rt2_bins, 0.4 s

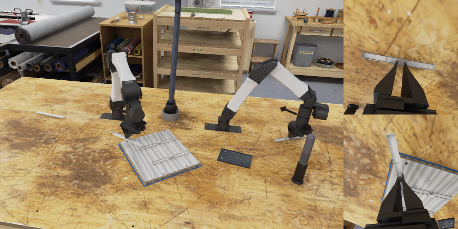R 331 -155 66, 1 1 -100, -92 40 0, 7. L 96 649 19, 0 0 -100, -40 92 0, 17. Camera 1373 222 798, -86 -14 -49, -17 99 2

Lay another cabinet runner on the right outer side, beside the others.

0 102 174 129 128 127 233 246 128 128 128 128 128 128 209
